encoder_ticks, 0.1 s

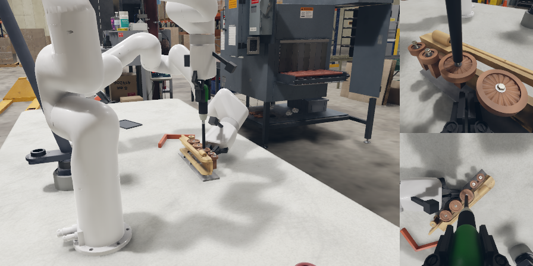R joints 26 -4 12 116 0 67 85, 414 -43 1017, 1 0 -100, -72 -69 0, 34. L joints -9 62 39 88 21 76 -131, 443 -11 790, -72 -55 -41, -61 80 0, 3. Camera 37 -1019 1201, 34 90 -29, 94 -35 -1
2349,2004,2189,3372,2053,2814,3012,34,1948,2754,2491,3054,2284,2913,562,3

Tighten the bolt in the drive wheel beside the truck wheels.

2349,2004,2189,3374,2053,2812,3012,0,1949,2755,2488,3059,2282,2905,558,6
